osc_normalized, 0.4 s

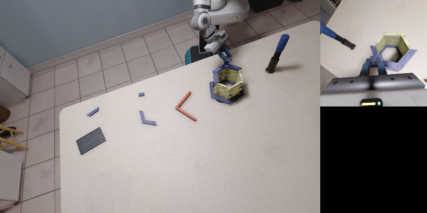R 621 -1 179, 29 55 -78, 71 -67 -22, 20. Base. Camera 1335 -187 937, -51 -16 -85, -3 98 -17

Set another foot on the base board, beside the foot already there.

[0.204, -0.322, -0.070, -0.024, -0.328, 0.295, 0.80, 0.000, 0.000, 0.000]
